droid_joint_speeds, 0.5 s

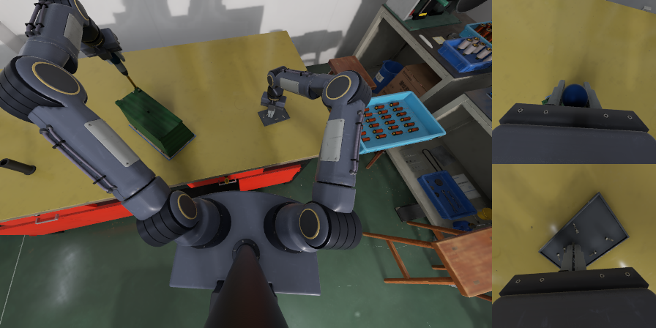R joints 0 69 19 60 -43 62 -133, 614 -98 775, 0 0 -100, -26 -97 0, 2. L joints 27 39 9 46 -27 59 4, 636 545 1037, 44 22 -87, 42 -91 -1, 35. Torso joints 481. Base. Camera 31 3 1470, 39 2 -92, 5 -100 0

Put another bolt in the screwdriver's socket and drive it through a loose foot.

[0.08, -0.28, 0.04, 0.19, 0.33, -0.02, 0.63, 1.00, 0.00, 0.00, 0.00, 0.00, 0.00, 0.00, 0.00, 1.00, 0.000, 0.000, 0.000, 0.000]
